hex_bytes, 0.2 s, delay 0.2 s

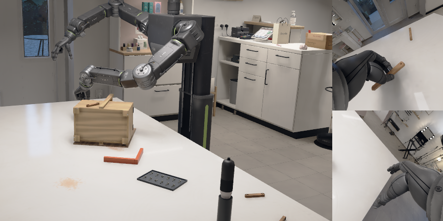R -550 351 2336, 0 100 0, -79 0 -62, 81, tips 13 -11 103, 20 89 104, 5 89 105, -8 34 56, -18 33 51. L -385 541 2121, 16 97 16, 72 0 -70, 8, tips 13 -29 104, 20 -49 105, 6 -49 105, -9 -36 47, -18 -35 43. Base. Camera 622, 1 26 97, 100 -4 0

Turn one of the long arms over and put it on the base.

8008008008008008000008008008008008008008008008008008008008008008007DB82B73B81C93F6A5FFF800800800800800800800800800800800800800800800800800800
